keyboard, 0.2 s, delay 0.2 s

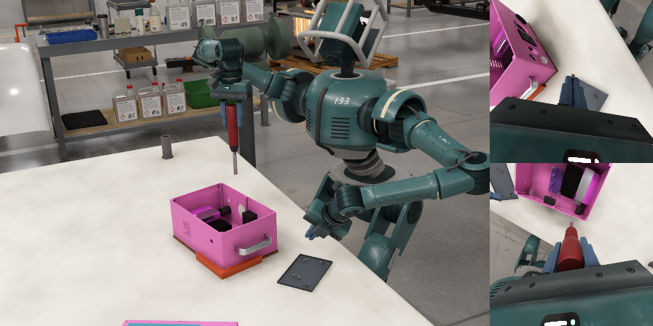R -60 502 1562, -1 100 -2, -94 0 35, 34. L 141 753 1330, -38 73 57, 81 56 -18, 2. Base. Camera 833, -2 38 93, 100 5 0

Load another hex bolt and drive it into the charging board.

R> d33 r2 s29 x34 L> d2 r13 w11 i16 q7 l4 x2
